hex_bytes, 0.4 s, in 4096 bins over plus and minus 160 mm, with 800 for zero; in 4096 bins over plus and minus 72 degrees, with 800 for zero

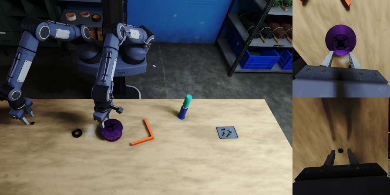R -567 947 585, 0 100 0, 19 0 98, 40. L -142 881 550, 0 100 0, -40 0 -92, 50. Base. Camera 987, 6 77 63, 100 -8 0

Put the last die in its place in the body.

800800800800800800A2A7F57F77668008008008B9800800800
